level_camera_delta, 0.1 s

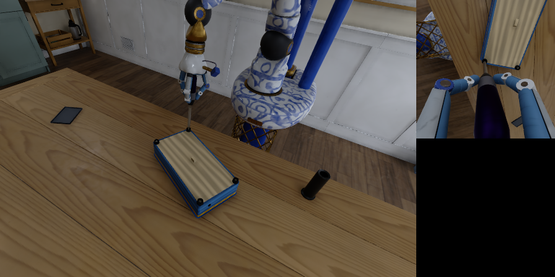R -27 368 604, -4 99 -11, -94 -7 -32, 24, tips 0 -21 144, 20 12 145, -15 8 143. Base. Camera 577, 6 68 73, 100 -9 0

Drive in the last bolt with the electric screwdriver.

R500504500499500500485t501516492i474484483m520492488
